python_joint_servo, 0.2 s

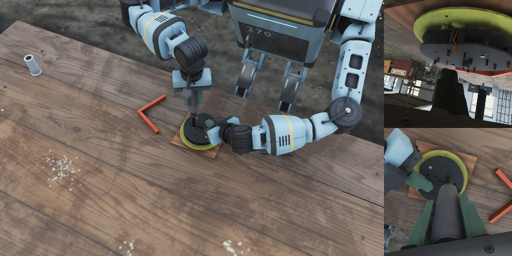R joints 128 32 -87 98 -82 96 37, 511 -131 215, 0 0 -100, 50 -87 0, 31. L joints 99 14 -83 73 125 -65 102, 473 -88 73, -44 -71 -56, 85 -52 -1, 0. Torso joints 368. Base. Camera 1141 199 1068, -51 -27 -82, -44 90 -3
right.servo_j([2.238, 0.551, -1.512, 1.715, -1.424, 1.683, 0.651])
right.gripper.move(0.031)
left.servo_j([1.726, 0.249, -1.455, 1.275, 2.181, -1.139, 1.782])
left.gripper.move(0.000)
torso.move(0.368)
base.move(0.000, 0.000, 0.000)

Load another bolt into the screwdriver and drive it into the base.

right.servo_j([2.217, 0.587, -1.522, 1.730, -1.444, 1.668, 0.650])
right.gripper.move(0.000)
left.servo_j([1.720, 0.241, -1.471, 1.292, 2.146, -1.091, 1.812])
